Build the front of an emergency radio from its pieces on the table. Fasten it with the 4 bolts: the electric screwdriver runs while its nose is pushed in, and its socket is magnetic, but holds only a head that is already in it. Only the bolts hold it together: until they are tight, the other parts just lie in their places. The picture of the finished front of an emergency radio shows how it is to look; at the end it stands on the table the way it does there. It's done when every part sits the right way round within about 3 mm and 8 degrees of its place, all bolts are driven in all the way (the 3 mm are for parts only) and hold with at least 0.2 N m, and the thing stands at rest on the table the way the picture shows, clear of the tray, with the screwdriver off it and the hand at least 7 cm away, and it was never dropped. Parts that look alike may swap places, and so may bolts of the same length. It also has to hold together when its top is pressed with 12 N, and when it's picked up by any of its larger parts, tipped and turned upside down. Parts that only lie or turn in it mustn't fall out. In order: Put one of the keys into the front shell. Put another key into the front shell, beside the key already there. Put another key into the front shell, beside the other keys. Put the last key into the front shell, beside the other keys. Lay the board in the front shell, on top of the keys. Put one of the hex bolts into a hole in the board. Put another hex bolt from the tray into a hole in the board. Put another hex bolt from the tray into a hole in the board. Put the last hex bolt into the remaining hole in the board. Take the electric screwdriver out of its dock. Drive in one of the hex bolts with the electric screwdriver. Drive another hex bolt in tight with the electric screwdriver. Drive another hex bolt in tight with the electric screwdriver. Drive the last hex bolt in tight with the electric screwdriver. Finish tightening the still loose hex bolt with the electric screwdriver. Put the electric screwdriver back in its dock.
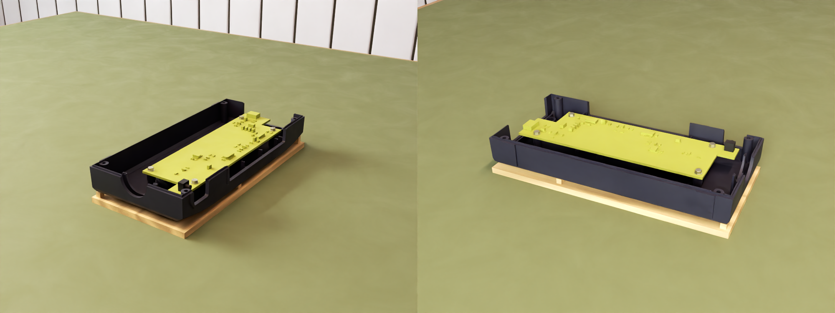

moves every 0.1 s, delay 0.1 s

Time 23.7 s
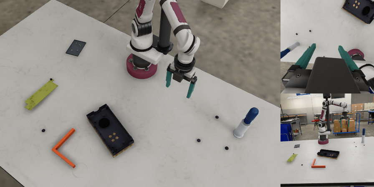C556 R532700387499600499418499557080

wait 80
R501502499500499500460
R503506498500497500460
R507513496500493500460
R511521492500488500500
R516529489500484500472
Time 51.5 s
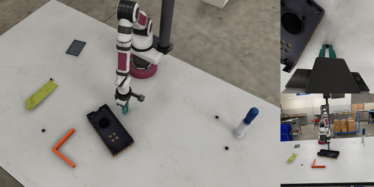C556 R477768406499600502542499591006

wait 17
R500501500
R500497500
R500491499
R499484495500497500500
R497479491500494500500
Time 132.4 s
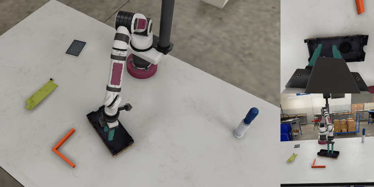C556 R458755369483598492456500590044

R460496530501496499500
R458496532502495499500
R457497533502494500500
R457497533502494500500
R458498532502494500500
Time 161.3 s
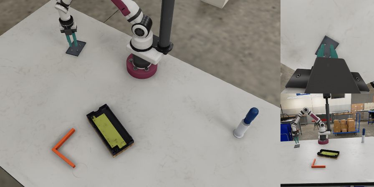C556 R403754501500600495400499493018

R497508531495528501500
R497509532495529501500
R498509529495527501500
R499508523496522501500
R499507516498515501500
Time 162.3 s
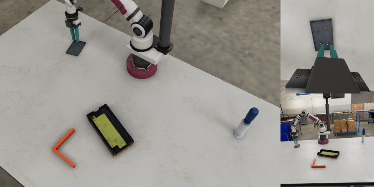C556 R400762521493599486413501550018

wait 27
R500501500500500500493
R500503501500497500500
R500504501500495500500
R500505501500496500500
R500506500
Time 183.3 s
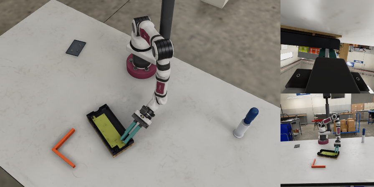C556 R480763364436539433573501431011

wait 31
R501497501
R503494504500500500507
R503490507500501499500
R501486508500503499500
R496488513502508498500
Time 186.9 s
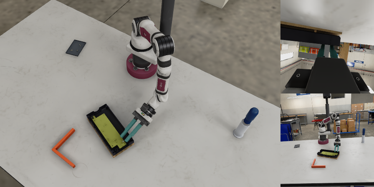C556 R481760366436539434572500431018

R490493519503513497500
R485497525503518496500
R483498530503522496500
R482499533503523497500
R482499533502524497500
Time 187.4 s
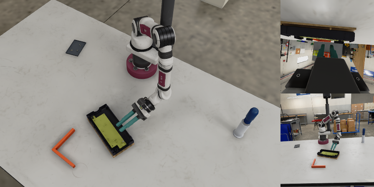C556 R475756378423547457549500413018

R482498534501524497500
R483497535501524497500
R483497535502524496500
R483498535501525495500
R484498535500525495500
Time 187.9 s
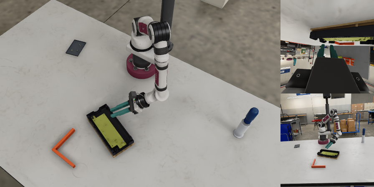C556 R465755397416554497504500400018

R484499537500526495500
R483499536500526495500
R483500534499525495500
R483500534498525494500
R484500536497526494500
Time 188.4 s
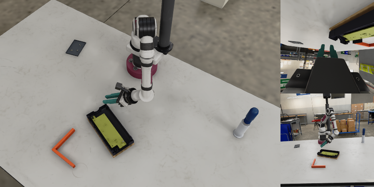C556 R457754412426561529464500407018

R484500536496526494500
R484500535495526495500
R484501534494527495500
R484502534493527495500
R484502534492526495500
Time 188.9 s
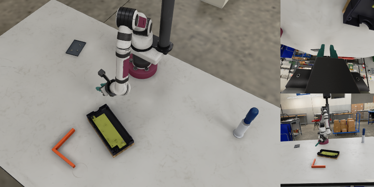C556 R448754430454572552424498435018

R484501535492527495500
R482501536491527496500
R480502536490528498500
R479503537490528499500
R477503538489528500500
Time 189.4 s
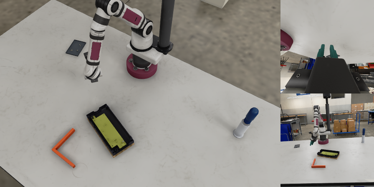C556 R435755450491586551401498486018

R477504538488529501500
R476504538488529502500
R475505538488529504500
R475506538488529506500
R474506540488530507500
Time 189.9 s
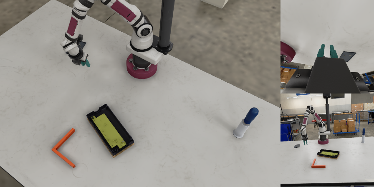C556 R421757470510596527408498540018

R472506541488530509500
R471506541489530511500
R471505542491531512500
R470504543492531513500
R471503544492530513500
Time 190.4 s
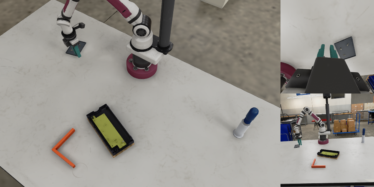C556 R406759490502600505440497580018

R474504540493526512500
R479504532495521510500
R487507521497514507500
R495511510499507503500
R498509504500503501500
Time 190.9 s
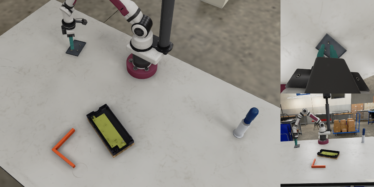C556 R396761508486599496475500597018

R499504501
hold
hold
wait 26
R500501500500499500493
R500503500500498500500
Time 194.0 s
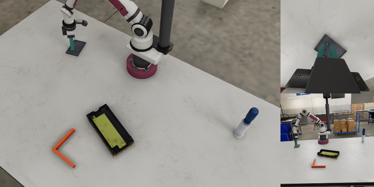C556 R396763508485599496476500597018

R499504500500498500500
R499504500
R500504500
R501505500
R501505500
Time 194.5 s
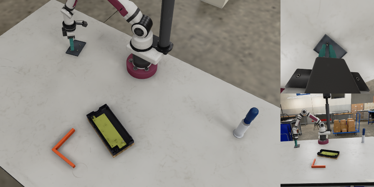C556 R395765508485599496474500597011

R500504500
R500504500
R500503500
R500503500
hold
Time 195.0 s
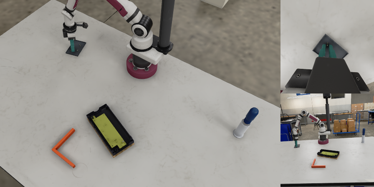C556 R396767508485599496474500597011

R500502500
R500503500
R500504500
R500500500
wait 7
R500501499500500500489
hold
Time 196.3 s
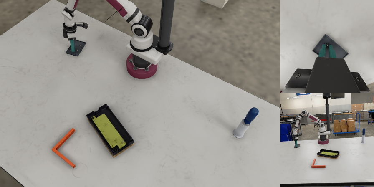C556 R396767508485599496474500597011

R500502500
hold
hold
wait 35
R501499500
R501494499500499500500
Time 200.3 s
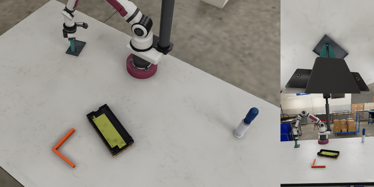C556 R396767508485599496474500597006

R502489496500497499500
R505486491502493497500
R510488482503487494500
R515492473504480491500
R519495465505474489500
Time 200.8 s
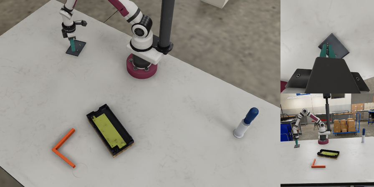C556 R399762502491600498460499592006

R521496461507471488500
R523496459508469487500
R523495459509470488500
R521495459510470490500
R519495459511470491500
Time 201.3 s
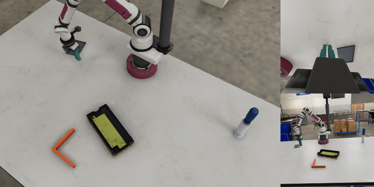C556 R411760479509598515418499557006

R517495459512470492500
R517496460513471494500
R516496461513472496500
R515495460513472497500
R514495460513472499500
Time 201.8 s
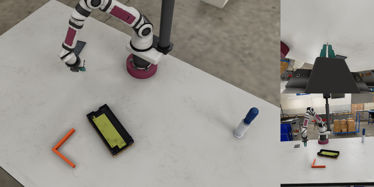C556 R422758455501589546400501500006

R513496461512472501500
R513497461512473502500
R513497460511474503500
R513497458510474505500
R511497457509474506500
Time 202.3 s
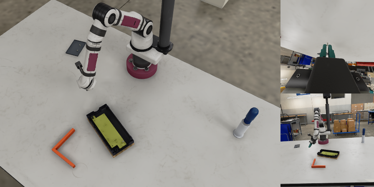C556 R430756436473577558410501456006

R511497457509475506500
R510498459508475507500
R510499460506475508500
R511500460505476508500
R512501460504476508500
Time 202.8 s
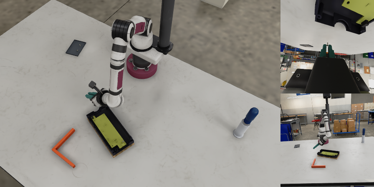C556 R437755415438562547439500421006

R511501460503476508500
R511501460502476508500
R512501462501477509500
R511502466501479509500
R510503472501483508500
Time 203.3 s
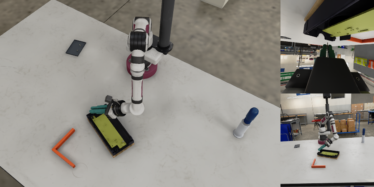C556 R444756395415548519478498403006

R508505479501488506500
R504509488501493503500
R501509496500497501500
hold
R500502500
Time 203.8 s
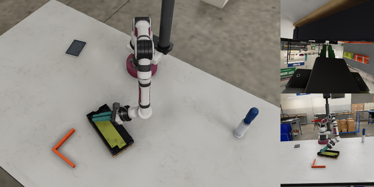C556 R446760389409542506493498400006

hold
R500500500
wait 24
R500501500
R499503500501501500500
hold
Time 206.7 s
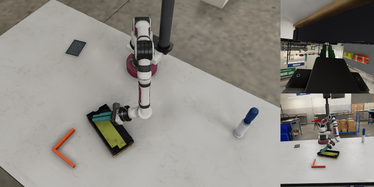C556 R446760388409542506493498400006

hold
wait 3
R500501500
R500502500499500500500
R500503500498499501500
R500503500
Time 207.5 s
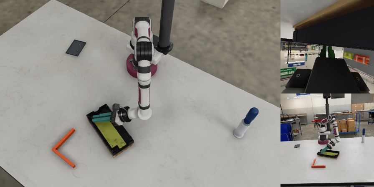C556 R446761388409542507492498400006

hold
hold
hold
hold
hold
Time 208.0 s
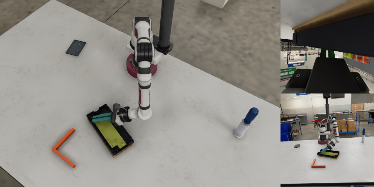C556 R446762388409541505493497400006

R500502500500500499500
R500504500
R500503500
hold
hold
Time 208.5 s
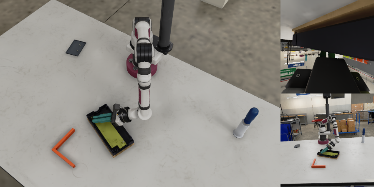C556 R446763388409542505493497400006

hold
hold
hold
R500500500
R499500500500500499514
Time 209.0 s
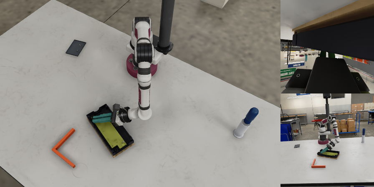C556 R446763388409542505493497400006

R499500500500500500505
hold
hold
hold
hold
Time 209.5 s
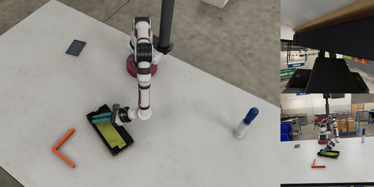C556 R446763388409542505493497400011

hold
hold
hold
hold
hold
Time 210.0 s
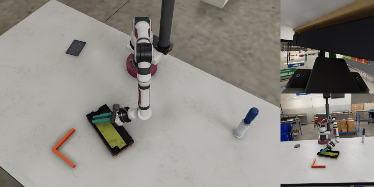C556 R446763388409542505493497400011

hold
hold
hold
hold
hold
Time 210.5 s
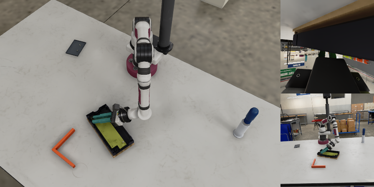C556 R446763388409542505493497400011

hold
hold
hold
hold
hold
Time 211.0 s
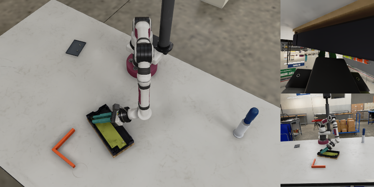C556 R446763388409542505493497400011

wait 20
R501499500
R503496500
R506492501500500499507
R506489504501502499500
R503488510503504498500
R497492521505509495500
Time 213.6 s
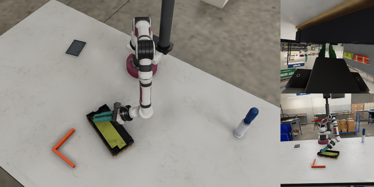C556 R448760389410543506492498400015

R492497532508513492500
R489499543510517489500
R488499550511520487500
R488499552511521486500
R488499553509521485500
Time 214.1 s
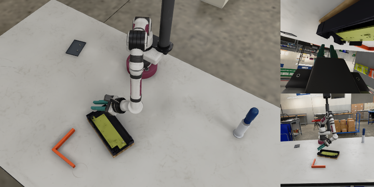C556 R443757410426555538466518408018

R488501554507521483500
R489502553505521481500
R489502553502521480500
R488502553499520480500
R488503552496518481500
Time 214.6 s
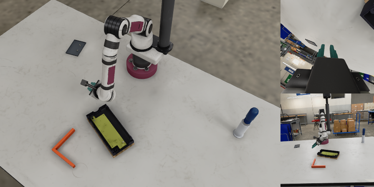C556 R437757435462568563446539426018

R489504551494517482500
R488504549491517484500
R487503548489516486500
R486503547486515488500
R485504547485514490500
